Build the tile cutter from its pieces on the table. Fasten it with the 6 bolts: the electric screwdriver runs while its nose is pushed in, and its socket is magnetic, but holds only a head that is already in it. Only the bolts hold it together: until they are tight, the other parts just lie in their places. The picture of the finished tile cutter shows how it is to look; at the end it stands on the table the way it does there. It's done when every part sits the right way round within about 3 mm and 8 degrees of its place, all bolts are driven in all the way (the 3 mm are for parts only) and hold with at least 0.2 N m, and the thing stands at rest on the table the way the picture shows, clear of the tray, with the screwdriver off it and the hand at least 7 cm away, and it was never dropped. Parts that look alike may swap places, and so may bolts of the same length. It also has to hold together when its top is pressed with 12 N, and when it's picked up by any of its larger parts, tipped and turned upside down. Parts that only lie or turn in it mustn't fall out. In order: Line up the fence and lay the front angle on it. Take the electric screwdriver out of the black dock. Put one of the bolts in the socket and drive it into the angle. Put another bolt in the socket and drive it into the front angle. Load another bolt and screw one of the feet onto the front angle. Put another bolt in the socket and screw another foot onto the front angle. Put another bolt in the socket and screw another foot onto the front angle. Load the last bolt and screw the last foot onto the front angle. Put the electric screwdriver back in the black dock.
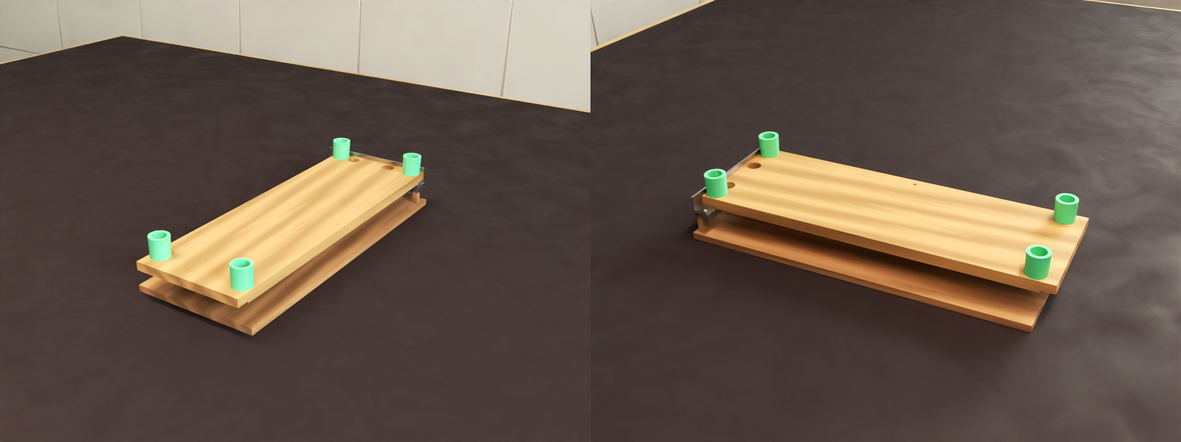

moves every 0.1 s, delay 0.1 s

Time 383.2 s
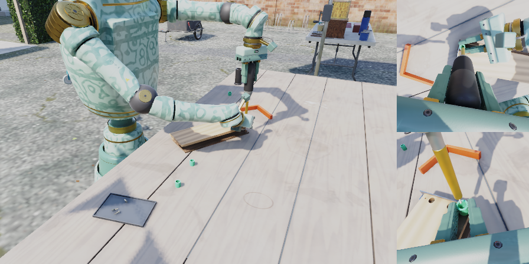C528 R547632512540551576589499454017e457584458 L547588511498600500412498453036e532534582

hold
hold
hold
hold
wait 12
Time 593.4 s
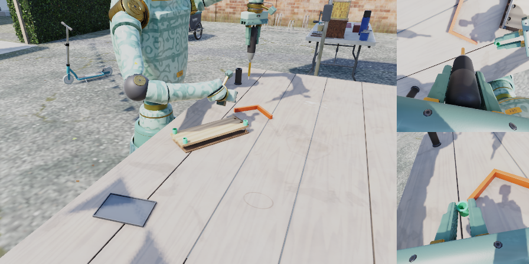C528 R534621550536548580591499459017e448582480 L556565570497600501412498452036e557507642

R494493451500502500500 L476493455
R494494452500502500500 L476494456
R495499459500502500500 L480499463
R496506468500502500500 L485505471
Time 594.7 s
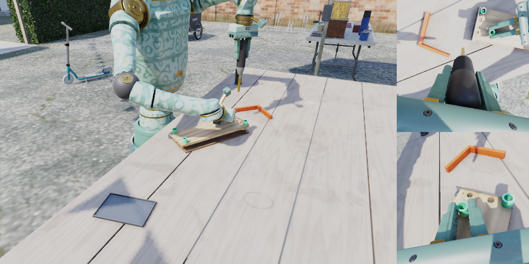C528 R531628519540548578589499455017e440579476 L542574542497600500412498453036e551511613

hold
hold
hold
hold
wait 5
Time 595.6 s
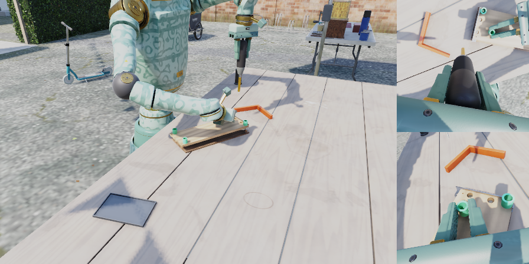C528 R531628519540548578589499455017e440579476 L542574542497600500412498453036e551511613

hold
hold
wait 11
R500500501500500500491 L499499500
R501500503500500500491 L498500497
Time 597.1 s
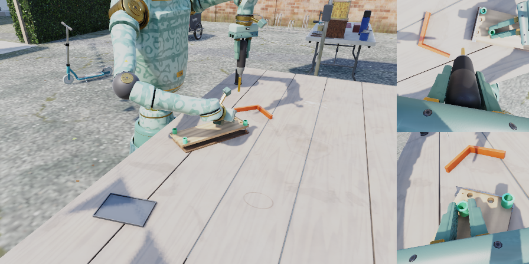C528 R531628519540548578589499455017e440579476 L542574542497600500412498453036e551511613

R502500505500500499491 L496503493
R504501510 L493507488
R506501514 L490510483
R508501516 L489512480
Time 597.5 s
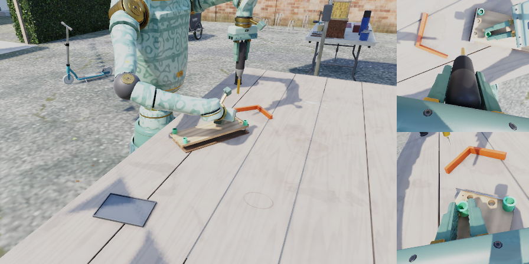C528 R532629521540548578589498455017e441580476 L541576539497600501412498453036e550512610

R508502516 L490513480
R508502516 L492513484
R507503514 L494513490
R504503509 L496512496
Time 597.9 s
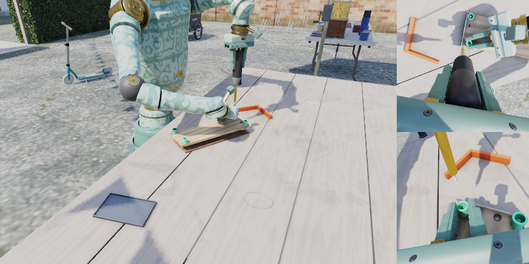C528 R536630528540548578589498455017e444582479 L537582531497600501412498453036e546517602

R502504505 L497511499
R500504501 L499508500
R499503501 L500505500
L500502500
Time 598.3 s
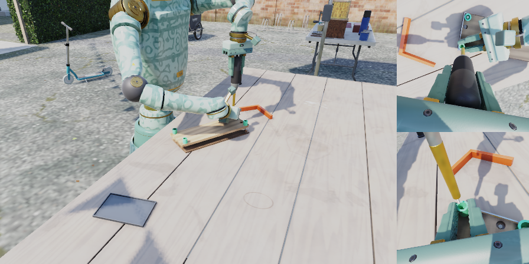C528 R537632530540548578589498455017e446583480 L536587529497600500412498453036e545520600

hold
hold
L499498501
hold
hold
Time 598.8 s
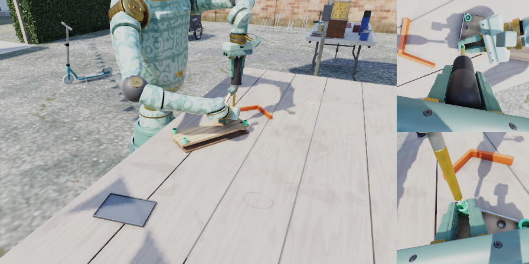C528 R537632530541548578589498455017e446583480 L536588529497600500412498453036e545521600

hold
hold
hold
hold
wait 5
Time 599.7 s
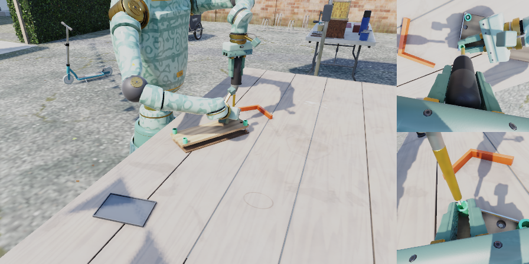C528 R537632530541548578589498455017e446583480 L536588529497600500412498453036e545521600

hold
hold
hold
hold
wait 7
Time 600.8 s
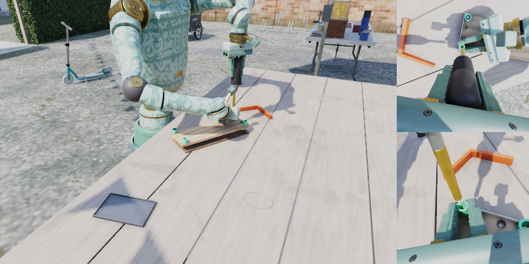C528 R537632530541548578589498455017e446583480 L536588529497600500412498453036e545521600

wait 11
L500499501
L500500501
L500502501
R499500501 L500504502
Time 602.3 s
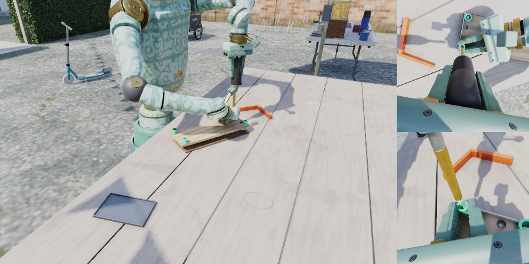C528 R537632530541548578589498455017e446583480 L536588529497600500412498453036e545521600

L500505502
L500505501
L500504501
R499499501 L499502500
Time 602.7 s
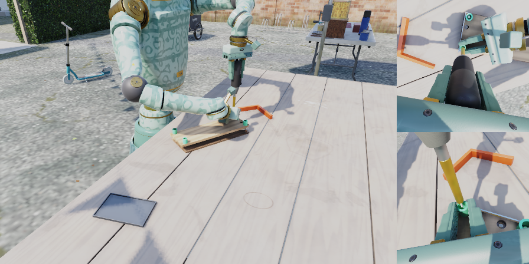C528 R537632530541548578589498455017e446583480 L536591530497600500412498453036e546522601

L499500500
hold
R500499500501500500500
hold
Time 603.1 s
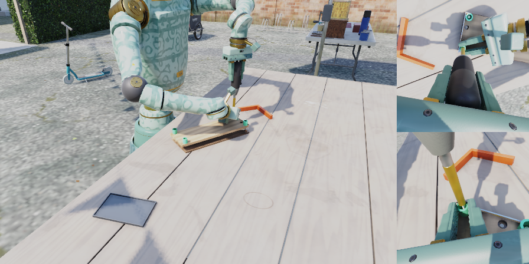C528 R537632530540548578589498455017e446583480 L536592530497600500412498453036e546523600

hold
hold
hold
hold
hold
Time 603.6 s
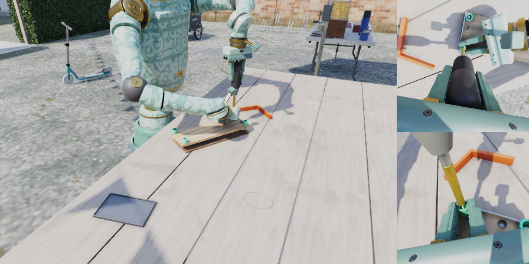C528 R537632530540547578589499455017e446583481 L536592530497600500412498453036e546523600

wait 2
L500500501
L500502501
L500504501
L499504501
L499504501
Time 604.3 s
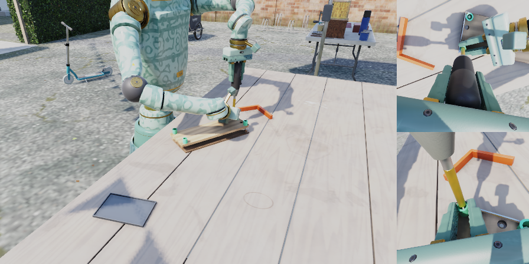C528 R537632530540547578589499455017e446583481 L536593530497600500412498453036e546524601

L499504501
L500504501
L500504500
L500505500
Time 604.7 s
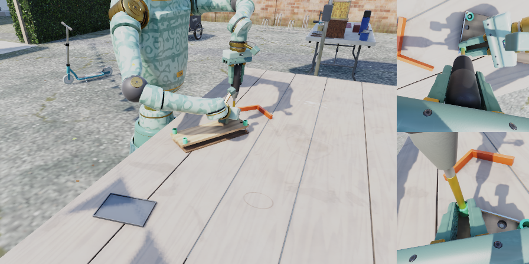C528 R537632530540547578589499455017e446583481 L536595530497600500412498453036e546525600

hold
hold
L500502501500500499500
hold
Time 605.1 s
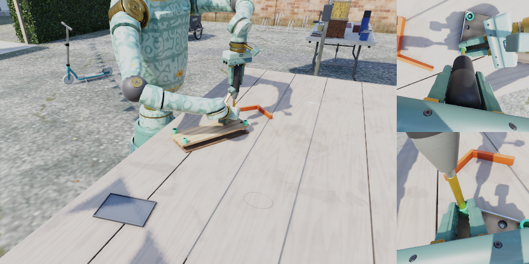C528 R537632530540547578589499455017e446583481 L536596530497600501412498453036e546526600

L500502500
Le501507501
L500503500
hold
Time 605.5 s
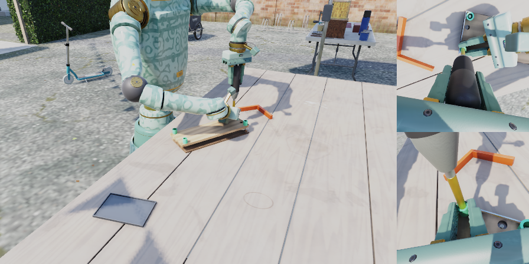C528 R537632530540547578589499455017e446583481 L536596530498600501412499453036e546526600

hold
L501503501
L501504501
hold
